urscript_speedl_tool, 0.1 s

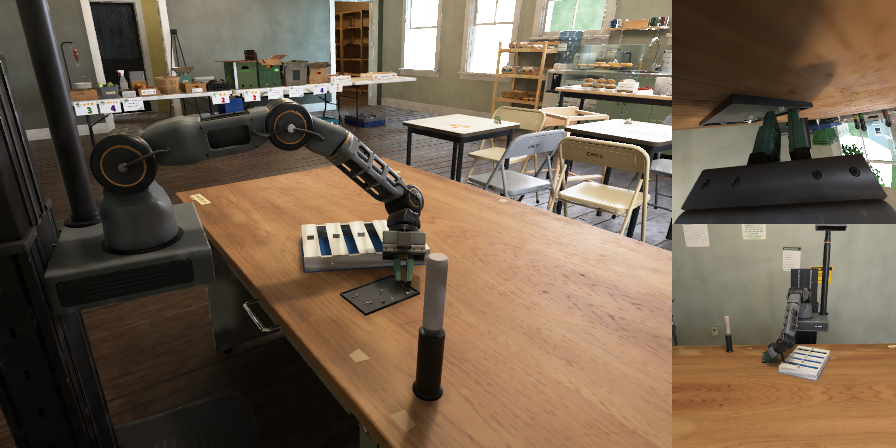R 140 485 859, -8 70 -71, 99 0 -12, 13. Base. Camera 514, -1 38 93, 100 2 0

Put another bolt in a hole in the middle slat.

speedl(in_tool([0.003, -0.013, -0.002, 0.00, 0.00, 0.00]), a=5)
rq_move(220)
set_base([0.000, 0.000, 0.00])
